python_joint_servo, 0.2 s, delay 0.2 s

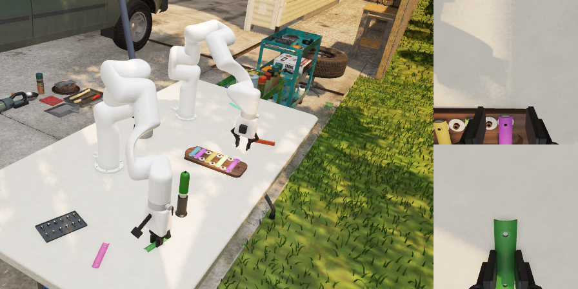R joints -19 28 -13 116 11 37 64, 507 -603 27, 1 0 -100, -98 22 -1, 20. L joints 59 21 -35 119 17 45 107, 511 107 87, 0 0 -100, 100 4 0, 46. Camera 1058 -1475 1010, -35 80 -49, 88 46 12
right.servo_j([-0.323, 0.492, -0.228, 2.026, 0.185, 0.643, 1.118])
right.gripper.move(0.020)
left.servo_j([1.036, 0.365, -0.603, 2.082, 0.298, 0.778, 1.860])
left.gripper.move(0.046)

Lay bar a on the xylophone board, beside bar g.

right.servo_j([-0.245, 0.329, -0.245, 2.301, 0.156, 0.534, 1.180])
right.gripper.move(0.019)
